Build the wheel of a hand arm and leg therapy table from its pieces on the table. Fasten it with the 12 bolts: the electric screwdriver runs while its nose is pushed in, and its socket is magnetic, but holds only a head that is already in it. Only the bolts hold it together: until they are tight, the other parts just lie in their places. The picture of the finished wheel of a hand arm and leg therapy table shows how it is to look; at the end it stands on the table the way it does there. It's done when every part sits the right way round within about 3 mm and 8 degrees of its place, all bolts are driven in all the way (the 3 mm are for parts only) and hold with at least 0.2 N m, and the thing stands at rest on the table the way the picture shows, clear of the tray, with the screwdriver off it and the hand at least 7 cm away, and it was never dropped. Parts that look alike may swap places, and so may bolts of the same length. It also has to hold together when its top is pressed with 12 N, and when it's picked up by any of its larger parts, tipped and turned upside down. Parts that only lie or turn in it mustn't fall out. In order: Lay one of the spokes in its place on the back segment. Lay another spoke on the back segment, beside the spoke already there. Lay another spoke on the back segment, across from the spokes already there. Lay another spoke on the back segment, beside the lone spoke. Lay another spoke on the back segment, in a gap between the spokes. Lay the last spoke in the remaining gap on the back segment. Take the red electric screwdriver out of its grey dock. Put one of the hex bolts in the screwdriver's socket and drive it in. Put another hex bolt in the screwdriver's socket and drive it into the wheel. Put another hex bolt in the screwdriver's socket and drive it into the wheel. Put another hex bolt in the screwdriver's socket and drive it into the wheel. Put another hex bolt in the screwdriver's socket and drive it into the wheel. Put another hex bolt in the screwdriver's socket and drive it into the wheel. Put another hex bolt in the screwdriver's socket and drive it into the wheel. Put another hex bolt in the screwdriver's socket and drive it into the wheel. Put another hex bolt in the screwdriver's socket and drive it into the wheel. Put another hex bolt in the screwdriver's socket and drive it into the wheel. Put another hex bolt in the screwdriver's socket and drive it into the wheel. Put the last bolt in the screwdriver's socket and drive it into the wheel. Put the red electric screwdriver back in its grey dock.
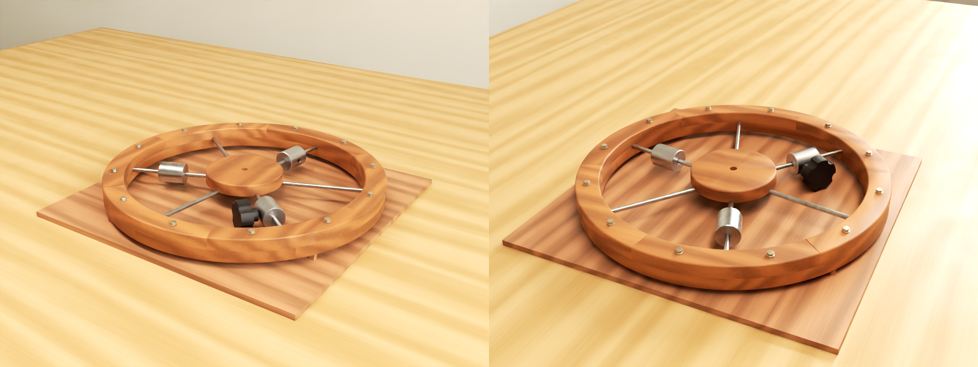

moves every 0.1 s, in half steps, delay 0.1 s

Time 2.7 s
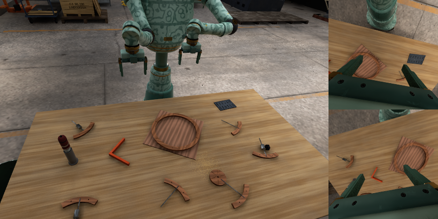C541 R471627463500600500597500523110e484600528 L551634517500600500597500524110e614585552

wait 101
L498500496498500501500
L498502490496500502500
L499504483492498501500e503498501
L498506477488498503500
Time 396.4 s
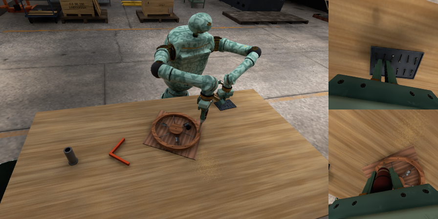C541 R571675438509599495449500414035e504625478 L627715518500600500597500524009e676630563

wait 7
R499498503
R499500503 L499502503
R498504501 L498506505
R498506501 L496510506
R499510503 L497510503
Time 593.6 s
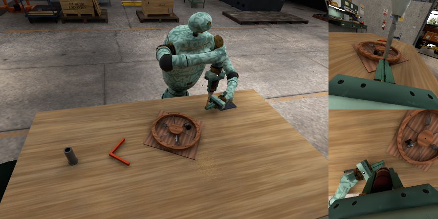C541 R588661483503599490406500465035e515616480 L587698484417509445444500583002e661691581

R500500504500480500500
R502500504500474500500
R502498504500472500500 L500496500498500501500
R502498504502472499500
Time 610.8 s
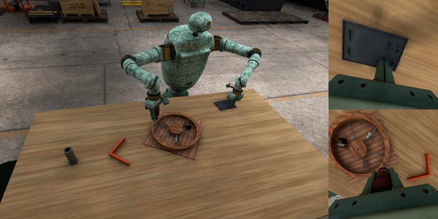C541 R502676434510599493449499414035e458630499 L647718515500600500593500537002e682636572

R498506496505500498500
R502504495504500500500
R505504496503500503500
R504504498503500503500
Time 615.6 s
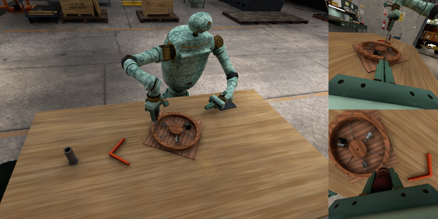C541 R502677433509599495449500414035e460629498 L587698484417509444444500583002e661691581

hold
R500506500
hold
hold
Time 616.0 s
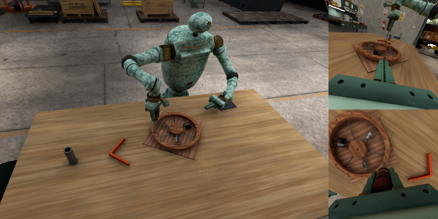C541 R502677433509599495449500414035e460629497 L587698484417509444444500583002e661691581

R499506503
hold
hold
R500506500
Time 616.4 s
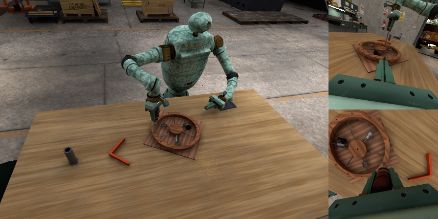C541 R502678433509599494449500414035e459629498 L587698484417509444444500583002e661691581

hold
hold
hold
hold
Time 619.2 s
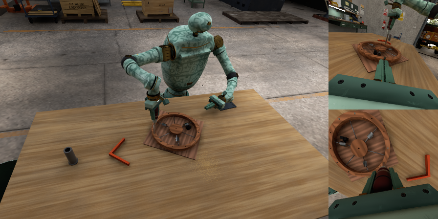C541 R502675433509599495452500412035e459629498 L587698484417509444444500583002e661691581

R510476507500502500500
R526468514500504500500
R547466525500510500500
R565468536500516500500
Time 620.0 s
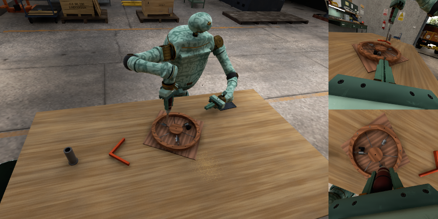C541 R525664446508599493436500423035e465625494 L587698484417509444444500583002e661691581

R592482553500522500500 Le501506497
R591482555502522499500e547478472
R590482553502524499500 L500500500e504504498
R592478553499524498500
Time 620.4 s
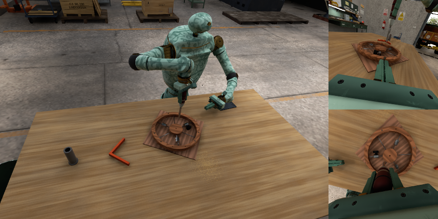C541 R542661456507600493425500434035e472622490 L587698484417509444444500583002e660692581

R591482551500522500500
R590482547500522500500e572476476
R586486549500522500500
R585486551499522498500
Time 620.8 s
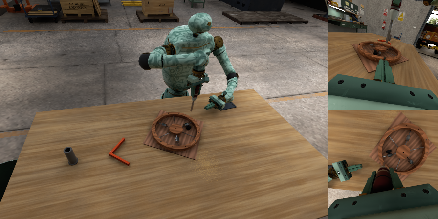C541 R562658467505599491415499448035e487617484 L587698484417509444444500583002e661692581

R585488551501522497500
R579490548502520499500
R572496542500514500500
R557506533499510498500
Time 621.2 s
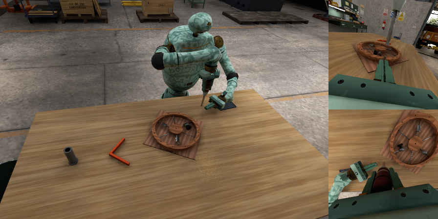C541 R581656479503600491407499463035e508614480 L587698484417509444444500583002e661692581

R542512525
R525510515500502500500
R512506508
hold
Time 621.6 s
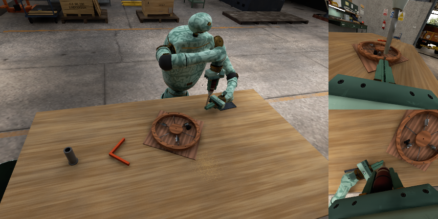C541 R588659483503600491406500465035e515615480 L587698484417509444444500583002e661692581

hold
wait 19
R500498504
R500502504
R500506504
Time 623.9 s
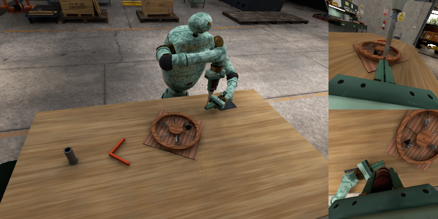C541 R588659483503599491406500465035e515615480 L587698484417509444444500583002e661692581

R499506503
R499506503
R499504503
R499502503500494500500
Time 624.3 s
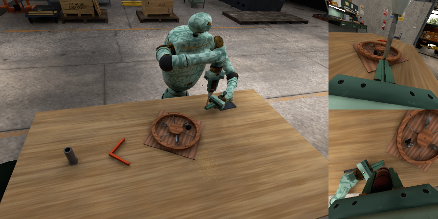C541 R588661483503599490406500465035e515616479 L587698484417509444444500583002e661692581

R501500502500484500500 L500496500498500501500
R501498502500476500500
R502498504502472499500
R500498504502472499500
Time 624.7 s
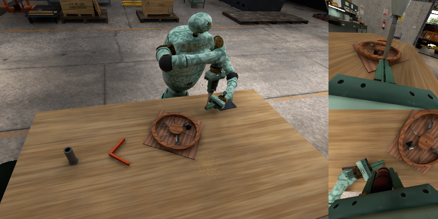C541 R588661483504599491412500453035e514616479 L587699484417509444444500583002e660692581

R500498504502472499500
R499500503502472499500
R498498501502472499500
R498498501502472499500
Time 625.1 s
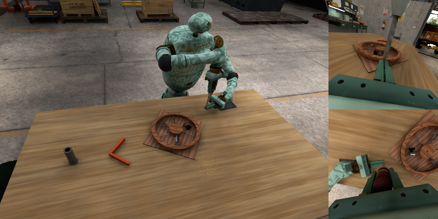C541 R588661483507599492424500435035e513616480 L587698484417509445444500583002e660692581

R498498501500472500500
R499498503500472500500 L499500503
R499496503500472500500
R502496504500472500500
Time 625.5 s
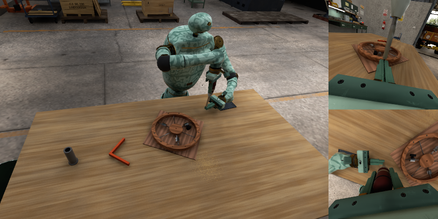C541 R588661483508599494437500422035e512616479 L587698484417508444444500583001e660692581

R501498502500472500500
R501498502500472500500
R499500503500472500500
R499500503500472500500
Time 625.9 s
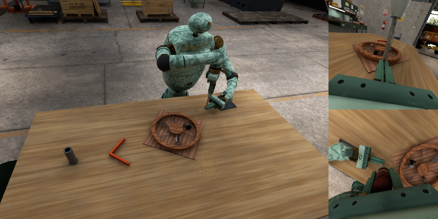C541 R588662484509599496455500410035e511616480 L587698484417508444444500583002e660692581

R499500503500472500500
R499498503500472500500
R499498503500472500500
R499498503500472500500
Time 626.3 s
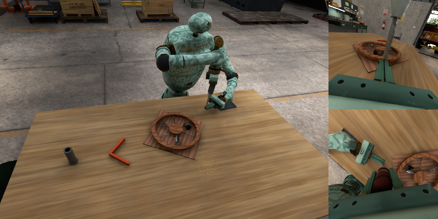C541 R588662484510599498476500403035e511615480 L587699484417509444444500583001e660692581

R499498503500472500500
R499498503500472500500
R499498503500472500500
R499500503500474500500
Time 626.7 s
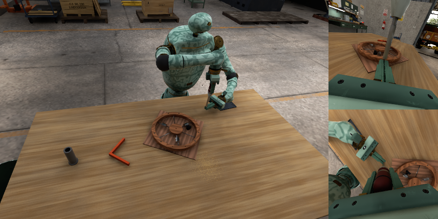C541 R588662484511599500497500400035e511615480 L587698484417509444444500583002e660692581

R499500503500478500500
R499498503500484500500
hold
hold
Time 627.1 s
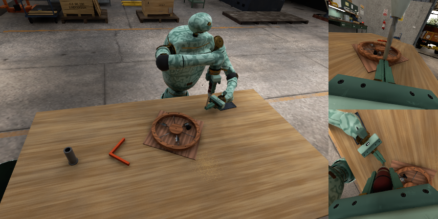C541 R588662484511599502514500401035e510615480 L587698484417509444444500583001e660692581

hold
hold
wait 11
L500498500500500500514
L500498500500500500509
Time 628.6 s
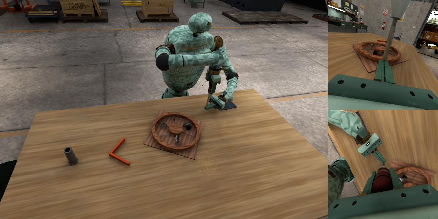C541 R588662484511599502514500401035e510615480 L587698484417509444444500583005e660692581

hold
R500498500 L499500503
hold
R498496501 L504500505502500499500
R494496501 L512500508504500498500
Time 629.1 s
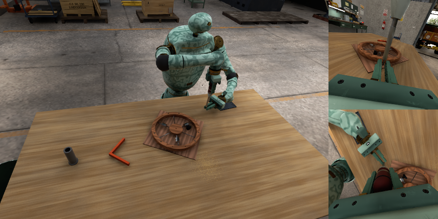C541 R588662484510599502514500401035e510615480 L587698484417509445444500583010e661692581

R482496495500506500500 L524502518514498496500
R466498487500514500500 L535504528526496495500
R444504479500530500500 L543506536538492492500
R427510474501550502500 L548510542549490487500
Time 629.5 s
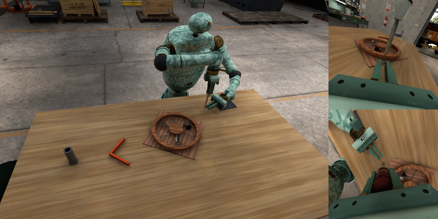C541 R585662482511599501509500400035e506615480 L592699487419517444443492582010e667688583

R420514473501562502500 L550512543555486486500
R423518471500566500500 L553510544557484485500
R431520474500556500500 L556510545556480483500
R441520481501540502500 L556514547557478481500
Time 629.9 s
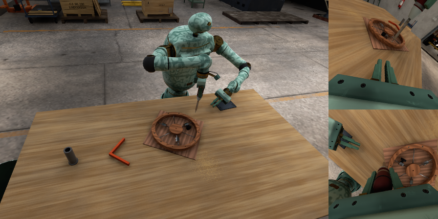C541 R568666476510599497467501406035e491620482 L603702496427545449433469568010e682668585

R457514489501522502500 L556514547555474481500
R477508493 L554514546553472480500
R490502498 L552512547549470478500
R496500500 L553510548548468476500
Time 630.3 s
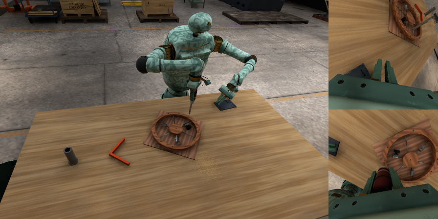C541 R559670472509600496449501414035e482623484 L616705508446575461416457533010e689652586

L556508547545464473500
L556506545542464472500e503450488
Re499494503 L557504549541462470500
L557504549537460470500e496456486
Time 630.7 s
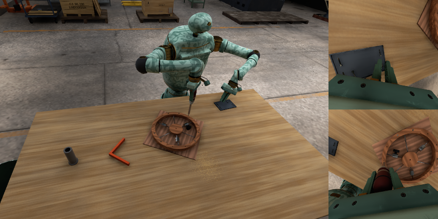C541 R558670472509600496449501414035e482623484 L628707518470593478405469496010e689641585

Re500494500 L555506548532460470500
L549516546531464471500
L538516531522474477500
L523526522515482484500
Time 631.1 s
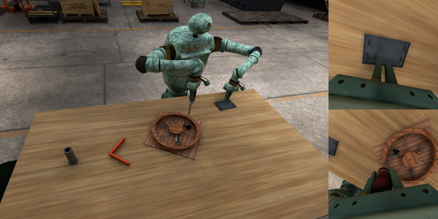C541 R559670472509600496449501414035e482622484 L640709527494600495407493464010e689637583

L511530515509490491500
L502526505
L498514501
hold
